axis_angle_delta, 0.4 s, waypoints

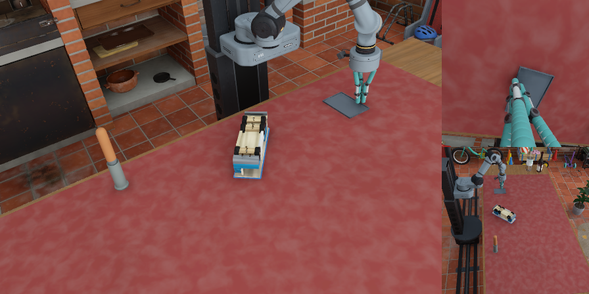R 492 194 24, 0 0 -100, 88 -47 0, 7. Base. Camera 1440 -771 906, -72 29 -63, 46 88 -13

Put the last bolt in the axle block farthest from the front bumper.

position: 0.0 0.0 0.0; rotation: -0.10 -0.63 0.77 0.5; gripper: 0.0
base: 0.0 -0.1 0.0
